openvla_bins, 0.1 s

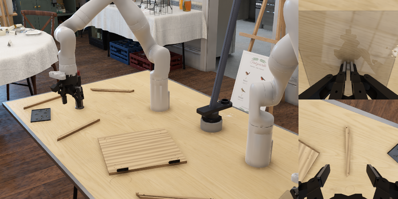R -348 18 1783, 2 93 38, -78 -22 58, 85. L 489 352 1217, 2 93 37, -75 -23 62, 7. Camera 821, -2 -93 -37

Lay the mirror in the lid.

128 128 128 128 128 128 135 128 128 128 128 128 128 1
